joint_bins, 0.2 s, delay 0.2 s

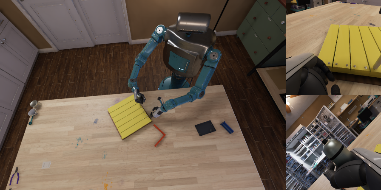R joints 58 16 -40 65 116 -39 15, 641 17 212, -20 98 -1, 98 20 -4, 0, tips 35 64 103, 20 37 68, 5 37 68. L joints 53 12 -30 75 38 -71 50, 636 68 58, -13 -60 -79, -96 -13 26, 3, tips 18 -34 106, 18 -61 108, 6 -43 74. Torso joints 236. Base. Camera 955 301 1157, -32 -32 -89, -62 78 -6

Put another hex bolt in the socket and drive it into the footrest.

128 128 128 128 128 128 128 0 128 128 128 128 128 128 128 128 128 128 128 128 128 128 128 128 9 128 128 128 128 128 128 128 128 128 128 128 128 128
